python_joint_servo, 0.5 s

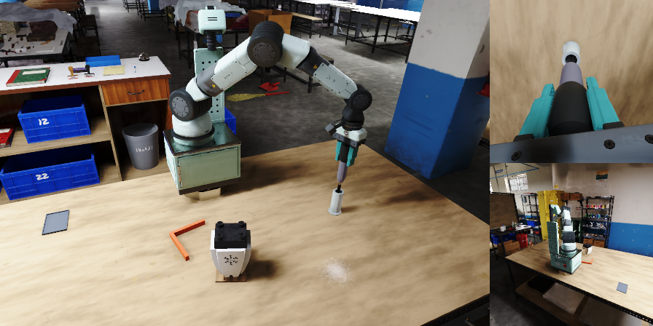R joints -36 46 27 83 -23 56 -36, 339 417 232, 0 0 -100, -97 -26 0, 37. Camera 1102 -277 797, -79 33 -52, 38 93 1
arm.servo_j([-0.629, 0.808, 0.474, 1.455, -0.409, 0.976, -0.626])
arm.gripper.move(0.037)

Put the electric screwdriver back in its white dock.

arm.servo_j([-0.637, 0.833, 0.463, 1.466, -0.420, 0.940, -0.617])
arm.gripper.move(0.000)
